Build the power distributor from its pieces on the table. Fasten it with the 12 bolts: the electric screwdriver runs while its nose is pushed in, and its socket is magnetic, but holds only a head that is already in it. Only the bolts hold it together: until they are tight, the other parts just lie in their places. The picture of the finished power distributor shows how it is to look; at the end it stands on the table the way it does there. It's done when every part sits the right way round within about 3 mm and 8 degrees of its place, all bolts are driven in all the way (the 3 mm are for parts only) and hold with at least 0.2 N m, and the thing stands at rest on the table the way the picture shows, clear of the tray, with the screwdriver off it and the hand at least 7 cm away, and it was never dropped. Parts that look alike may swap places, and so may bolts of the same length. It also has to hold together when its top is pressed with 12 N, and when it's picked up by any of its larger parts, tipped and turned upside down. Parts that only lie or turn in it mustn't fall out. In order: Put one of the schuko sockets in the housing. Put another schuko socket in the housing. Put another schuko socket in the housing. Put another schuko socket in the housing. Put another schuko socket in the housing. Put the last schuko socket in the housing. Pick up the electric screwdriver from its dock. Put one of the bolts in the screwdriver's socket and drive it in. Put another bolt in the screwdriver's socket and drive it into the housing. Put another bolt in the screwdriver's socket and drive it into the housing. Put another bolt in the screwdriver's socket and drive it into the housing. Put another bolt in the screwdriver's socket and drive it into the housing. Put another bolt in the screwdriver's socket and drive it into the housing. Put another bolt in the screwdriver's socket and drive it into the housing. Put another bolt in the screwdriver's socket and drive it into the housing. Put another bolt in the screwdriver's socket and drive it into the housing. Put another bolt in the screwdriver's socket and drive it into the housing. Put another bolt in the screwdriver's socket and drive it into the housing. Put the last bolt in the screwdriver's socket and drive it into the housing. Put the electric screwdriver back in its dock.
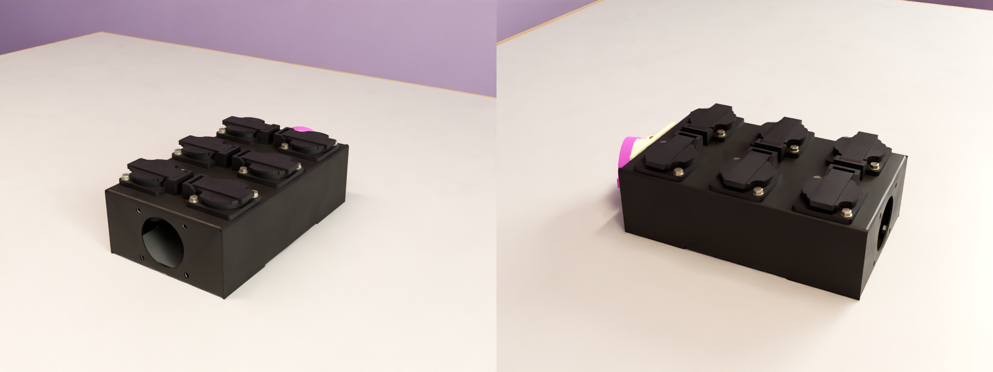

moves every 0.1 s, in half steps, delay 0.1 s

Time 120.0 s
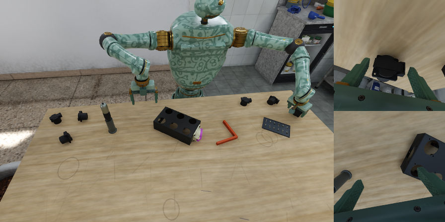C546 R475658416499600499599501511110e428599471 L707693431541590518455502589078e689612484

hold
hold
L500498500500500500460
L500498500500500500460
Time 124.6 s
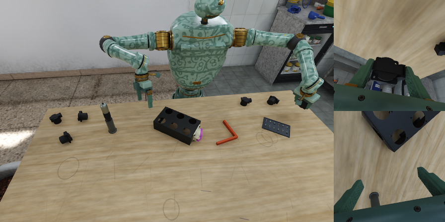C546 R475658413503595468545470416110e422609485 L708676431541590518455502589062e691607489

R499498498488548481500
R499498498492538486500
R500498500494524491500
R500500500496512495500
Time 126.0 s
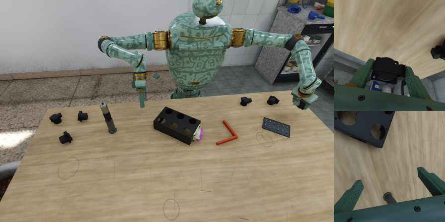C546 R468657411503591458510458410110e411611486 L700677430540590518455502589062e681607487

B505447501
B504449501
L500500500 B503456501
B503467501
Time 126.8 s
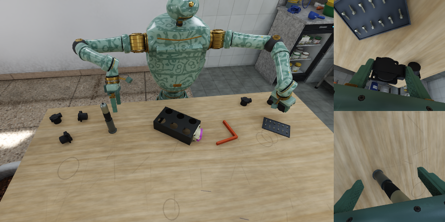C546 R441657405503591459510458410110e386611480 L673676425541590518455502589062e656607483

hold
hold
hold
hold
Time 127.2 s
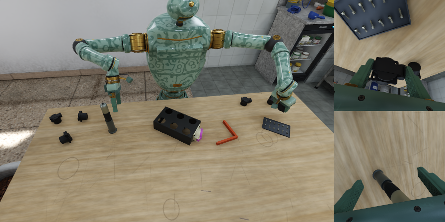C546 R440657405503591458510458410110e386611480 L673676425541590518455502589062e656607482

hold
hold
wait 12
L500496500
L501480502
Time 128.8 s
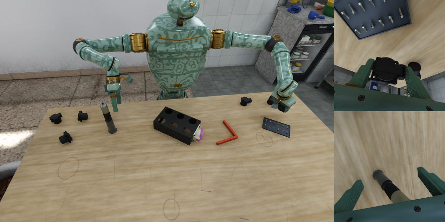C546 R441657405503591458510458410110e386611480 L673676425541590518455502589062e656607483

L499460503
L490438502502508499500
L478426498506518500500
L450444492513540501500
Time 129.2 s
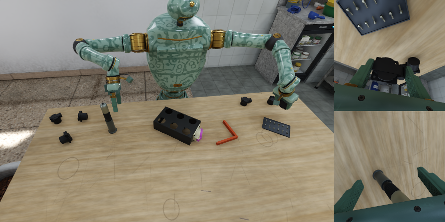C546 R441657405503591458510458410110e386611480 L671667425541589517459502591062e656604485

L424472487522560502500
L408490485526572500500
L404496484526578500500
L404498486526578500500
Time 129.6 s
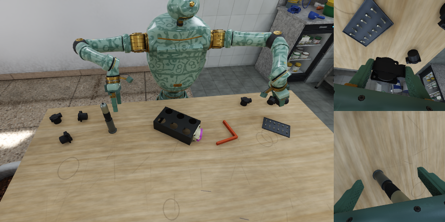C546 R441657405503591459510458410110e386611480 L653661422548587509509485598062e655602481

L402498487527578502500
L402498485529578497500
L402498485531576492500
L404496484532574489500
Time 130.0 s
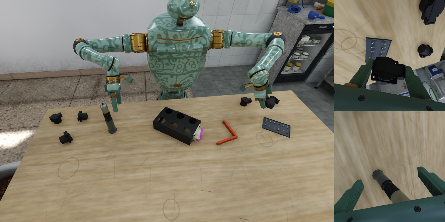C546 R441657405503591458510458410110e386611480 L635660419552586500554467578062e650600471

L404496484532574488500
L404498484532574488500
L402498487533574487500
L404496486534572482500
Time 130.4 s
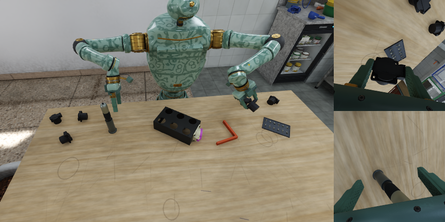C546 R441657405503591458510458410110e386611480 L614660415557582490580448529062e639597458

L407496487534568478500
L405496488535568475500
L404496486537568473500e414502441
L404496486537566473500
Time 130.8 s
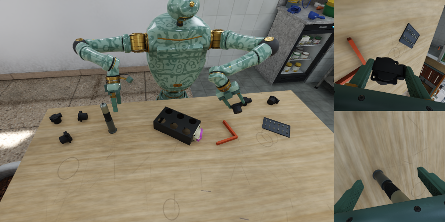C546 R441657405503591459510458410110e386611480 L593659412562575480570435472062e622596444

L404496486537566473500e408494457
L409496487534562472500e405484467
L414496489533556470500
L418494489533550470500e408490480
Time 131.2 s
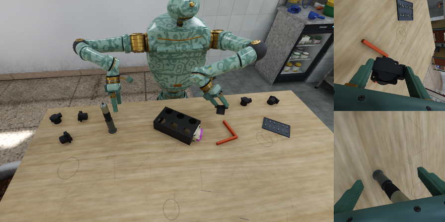C546 R440657405503591458510458410110e386611480 L571659408567567468527438426062e602594436

L423496490531548469500e409488487
L423494490530548467500e407486494
L423494490530546467500
L425494491531544469500e421500501
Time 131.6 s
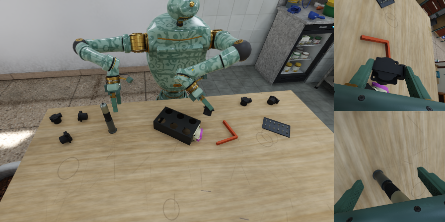C546 R441657405503591459510458410110e386611480 L556658406570560461490454412062e582593434

L430498491529544469500
L441508491523536476500
L457522493517526483500
L475534497509516490500
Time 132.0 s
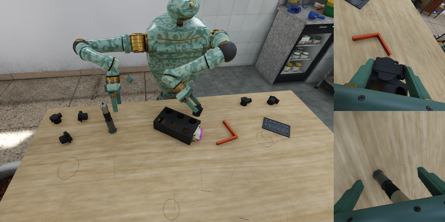C546 R440657405503591458510458410110e386611480 L542660404569554452458477412062e570597434

L488538498504508494500
L497536499
L501532502
L501520502
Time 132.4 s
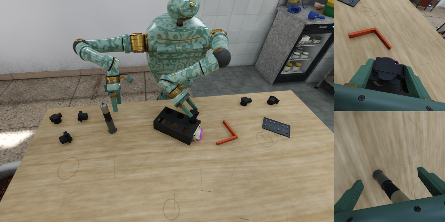C546 R440657405503591458510458410110e386611480 L540667404569553451452482414062e568604433

hold
hold
hold
hold
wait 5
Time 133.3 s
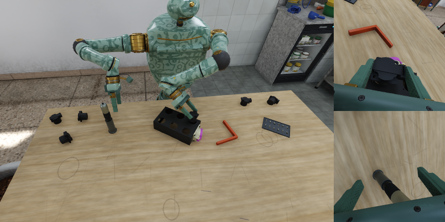C546 R441657405503591458510458410110e386611480 L540669404569553450452481414062e568605433

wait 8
L502500499
L504500499500502500500
L504502500
L503502501
hold
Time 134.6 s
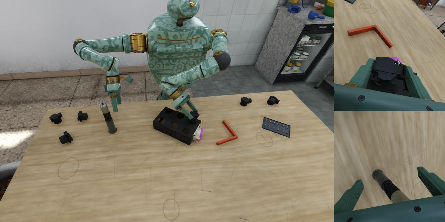C546 R440657405503591458510458410110e386611480 L540670404568553450452481414062e569605433

hold
L501502502
hold
hold
L501500502
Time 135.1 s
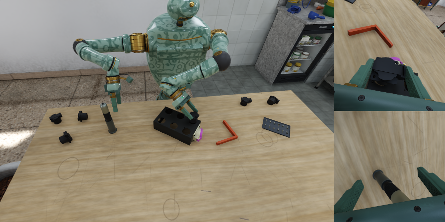C546 R440657405503591458510458410110e386611480 L540670404568553450452481414062e569606433

hold
L501502502501500497500
L500502500505500496500
L500500500507500495500
L499498498507500497500
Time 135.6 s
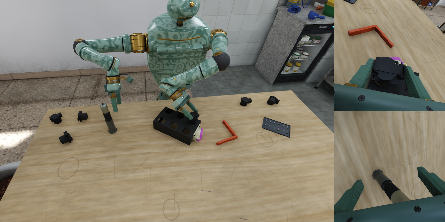C546 R440657405503591458510458410110e386611480 L540671404570553452451485414062e568606433

L497500499509500494500
L497502499510500494500
L497502497510500494500
L498500494510500494500
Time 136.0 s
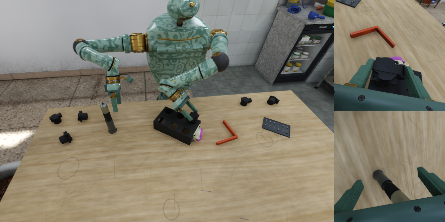C546 R440657405503591458510458410110e386611480 L540671403571554455451493413062e567608433

L499500496510500494500
L499500498507500495500
hold
hold
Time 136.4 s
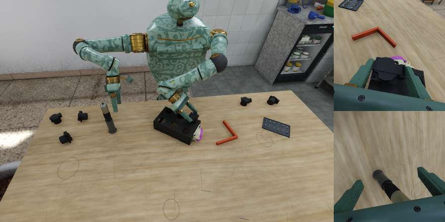C546 R440657405503591458510458410110e386611480 L539671402574553459451500413062e565609434

hold
hold
Le440412528
hold
L499492498
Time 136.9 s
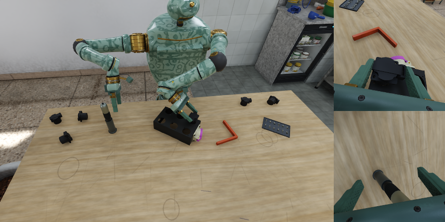C546 R441657405503591458510458410110e386611480 L540672402574552458451499413062e558598437

L500492500e508498499
L504490499
L501488502e509504496
hold
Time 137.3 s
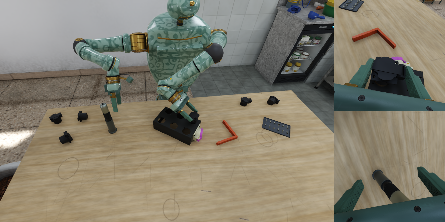C546 R441657405503591459510458410110e386610480 L540670402574554458451500413062e560598437

hold
L502498499
hold
hold
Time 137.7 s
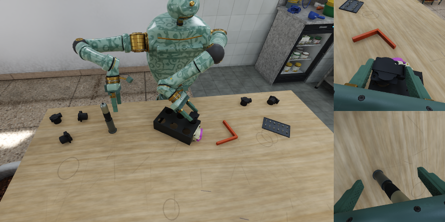C546 R440657405503591458510458410110e386610480 L540669402574553458451500413062e560598436

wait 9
L501498502498500501500
L501498504491500506500e511502496
L502500506483500511500e520504492
L503500507479500513500
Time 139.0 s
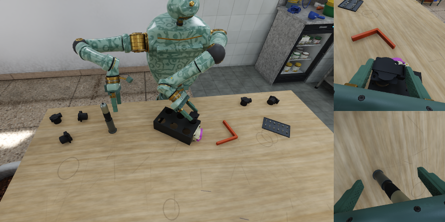C546 R440657405503591458510458410110e386611480 L540670403571554455451492413062e562598436

L503500507481500512500e516500496
L502498506488500507500
hold
hold
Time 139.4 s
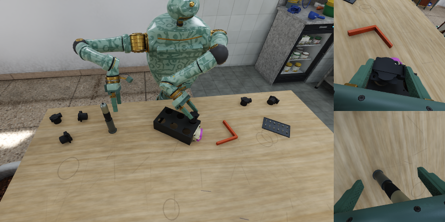C546 R441657405503591458510458410110e386611480 L540669404568553450452481415062e564598435

hold
hold
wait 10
L499502503
hold
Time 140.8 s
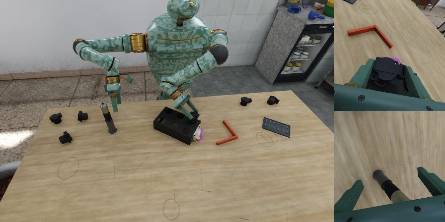C546 R441657405503591458510458410110e386611480 L540670404568553450452481414062e564598435

hold
L500500500
hold
L500502500
hold
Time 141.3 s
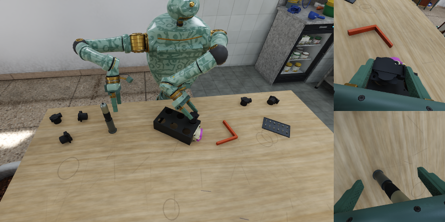C546 R441657405503591458510458410110e386611480 L540670404568553450452481414062e564599435

L501500502
L501500502
L501502502
L501502502502500499500
L501500502504500499500
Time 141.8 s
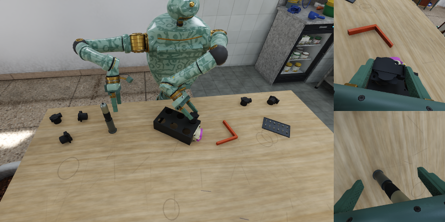C546 R441657405503591458510458410110e386611480 L540671404568553450452481414062e564599435

L500500500506500498500
L500502500507500495500
L499502498509500494500
L497500499510500494500
